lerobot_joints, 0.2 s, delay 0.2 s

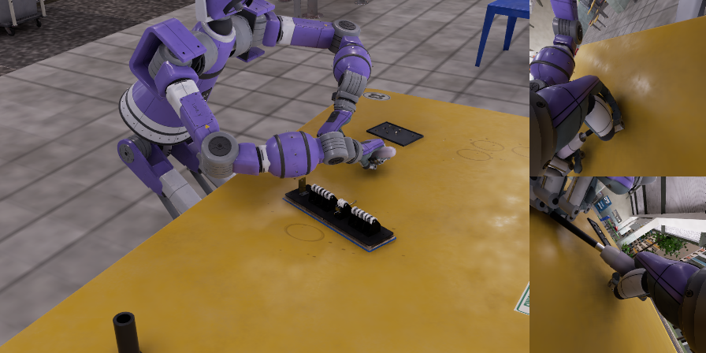R joints 88 27 -62 80 -83 36 111, 617 46 5, 40 38 -84, 1 91 41, 0, tips 35 65 102, 20 40 65, 5 40 64, -10 38 59. L joints 109 50 -91 112 98 -46 -63, 461 59 -3, 28 -11 -95, 34 94 -1, 0, tips 19 -41 105, 19 -53 106, 6 -45 65, -10 -43 58. Torso joints 293. Base. Camera 1275 -1522 905, -49 73 -48, 84 54 -3
{"right_j1.pos": 87.9, "right_j2.pos": 26.7, "right_j3.pos": -62.4, "right_j4.pos": 79.8, "right_j5.pos": -82.9, "right_j6.pos": 35.6, "right_j7.pos": 111.3, "right_grip.pos": 0, "right_thumb_x.pos": 34.6, "right_thumb_y.pos": 64.7, "right_thumb_z.pos": 101.7, "right_index_x.pos": 20.4, "right_index_y.pos": 40.5, "right_index_z.pos": 64.6, "right_middle_x.pos": 5.0, "right_middle_y.pos": 39.9, "right_middle_z.pos": 64.3, "right_ring_x.pos": -9.7, "right_ring_y.pos": 37.7, "right_ring_z.pos": 58.5, "left_j1.pos": 108.9, "left_j2.pos": 50.1, "left_j3.pos": -91.4, "left_j4.pos": 112.0, "left_j5.pos": 98.1, "left_j6.pos": -45.9, "left_j7.pos": -63.3, "left_grip.pos": 0, "left_thumb_x.pos": 19.4, "left_thumb_y.pos": -41.0, "left_thumb_z.pos": 105.1, "left_index_x.pos": 19.2, "left_index_y.pos": -52.6, "left_index_z.pos": 106.2, "left_middle_x.pos": 6.3, "left_middle_y.pos": -44.5, "left_middle_z.pos": 65.1, "left_ring_x.pos": -9.9, "left_ring_y.pos": -42.7, "left_ring_z.pos": 57.6, "t1.pos": 293.1, "forward.pos": 0.0, "left.pos": 0.0, "turn_left.pos": 0.0}

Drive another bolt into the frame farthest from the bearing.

{"right_j1.pos": 88.4, "right_j2.pos": 26.5, "right_j3.pos": -62.1, "right_j4.pos": 78.9, "right_j5.pos": -82.6, "right_j6.pos": 36.1, "right_j7.pos": 110.6, "right_grip.pos": 0, "right_thumb_x.pos": 34.3, "right_thumb_y.pos": 65.2, "right_thumb_z.pos": 101.4, "right_index_x.pos": 21.1, "right_index_y.pos": 46.6, "right_index_z.pos": 57.7, "right_middle_x.pos": 4.9, "right_middle_y.pos": 47.7, "right_middle_z.pos": 59.0, "right_ring_x.pos": -9.9, "right_ring_y.pos": 41.6, "right_ring_z.pos": 54.9, "left_j1.pos": 108.8, "left_j2.pos": 49.9, "left_j3.pos": -91.4, "left_j4.pos": 111.7, "left_j5.pos": 97.9, "left_j6.pos": -45.9, "left_j7.pos": -63.4, "left_grip.pos": 0, "left_thumb_x.pos": 17.8, "left_thumb_y.pos": -43.2, "left_thumb_z.pos": 104.5, "left_index_x.pos": 19.3, "left_index_y.pos": -50.5, "left_index_z.pos": 105.9, "left_middle_x.pos": 6.3, "left_middle_y.pos": -44.7, "left_middle_z.pos": 65.4, "left_ring_x.pos": -9.9, "left_ring_y.pos": -42.7, "left_ring_z.pos": 57.1, "t1.pos": 293.1, "forward.pos": 0.1, "left.pos": 0.1, "turn_left.pos": 0.0}
